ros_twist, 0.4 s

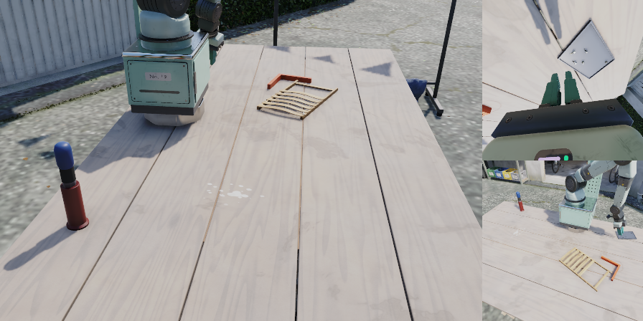R 53 365 74, -8 38 -92, -93 30 20, 13. Camera 402 -1425 634, -11 87 -48, 99 13 0

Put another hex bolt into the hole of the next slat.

twist: {linear: {x: -0.182, y: 0.154, z: -0.022}, angular: {x: 0.63, y: -0.26, z: 0.70}}
gripper: {position: 0.013}
